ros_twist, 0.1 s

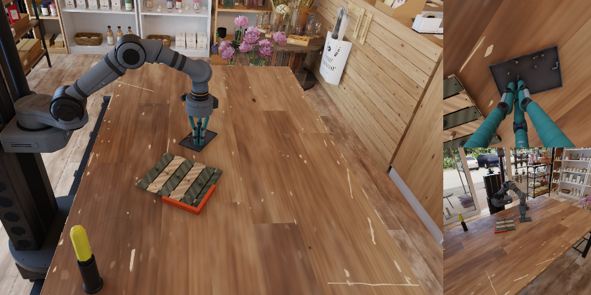R 646 -5 15, 0 0 -100, 10 100 0, 9. Base. Camera 624 -1090 802, 9 80 -60, 100 -6 6

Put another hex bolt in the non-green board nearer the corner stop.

twist: {linear: {x: 0.003, y: -0.005, z: 0.015}, angular: {x: 0.00, y: 0.00, z: 0.00}}
gripper: {position: 0.007}
cmd_vel: {linear: {x: 0.000, y: 0.000}, angular: {z: 0.00}}
